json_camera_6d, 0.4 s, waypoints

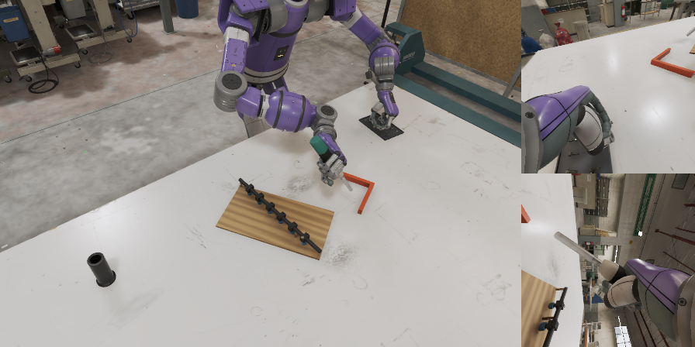R 157 23 964, -54 81 -24, 63 19 -76, 0, tips 35 63 103, 20 37 69, 5 36 68, -9 33 62. L 428 -172 1353, -38 76 53, -62 -64 46, 0, tips 18 -41 105, 19 -54 107, 6 -45 63, -10 -43 56. Base. Camera 1596, 1 -72 -69
{"right": {"position": [0.157, 0.023, 0.964], "rotation": [0.563, 0.560, 0.608, 0.627, 0.190, -0.755], "gripper": 0.000, "thumb": [0.035, 0.063, 0.103], "index": [0.020, 0.037, 0.069], "middle": [0.005, 0.036, 0.068], "ring": [-0.009, 0.033, 0.062]}, "left": {"position": [0.428, -0.172, 1.353], "rotation": [-0.683, 0.151, -0.714, -0.621, -0.635, 0.459], "gripper": 0.000, "thumb": [0.018, -0.041, 0.105], "index": [0.019, -0.054, 0.107], "middle": [0.006, -0.045, 0.063], "ring": [-0.010, -0.043, 0.056]}, "base": [0.000, 0.000, 0.000]}

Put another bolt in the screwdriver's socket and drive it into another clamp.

{"right": {"position": [0.200, 0.005, 1.033], "rotation": [0.676, 0.318, 0.664, 0.655, 0.153, -0.740], "gripper": 0.000, "thumb": [0.034, 0.064, 0.102], "index": [0.021, 0.046, 0.057], "middle": [0.005, 0.043, 0.058], "ring": [-0.010, 0.043, 0.054]}, "left": {"position": [0.406, -0.138, 1.314], "rotation": [-0.600, -0.019, -0.800, -0.557, -0.707, 0.435], "gripper": 0.000, "thumb": [0.018, -0.045, 0.104], "index": [0.020, -0.050, 0.105], "middle": [0.006, -0.044, 0.063], "ring": [-0.010, -0.042, 0.056]}, "base": [0.000, 0.000, 0.000]}
